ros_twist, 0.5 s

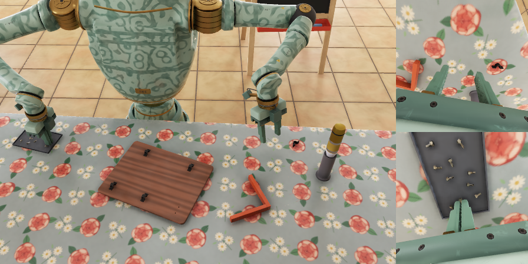R 370 -313 15, 0 0 -100, -98 18 0, 2. L 365 468 93, 16 16 -97, -59 80 4, 52. Base. Camera 1279 308 1012, -70 -6 -71, -8 100 -1

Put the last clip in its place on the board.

right_twist: {linear: {x: 0.000, y: 0.000, z: 0.000}, angular: {x: 0.00, y: 0.00, z: 0.00}}
right_gripper: {position: 0.000}
left_twist: {linear: {x: -0.093, y: 0.160, z: -0.074}, angular: {x: 0.01, y: -0.11, z: 0.29}}
left_gripper: {position: 0.052}
cmd_vel: {linear: {x: 0.000, y: 0.000}, angular: {z: 0.000}}
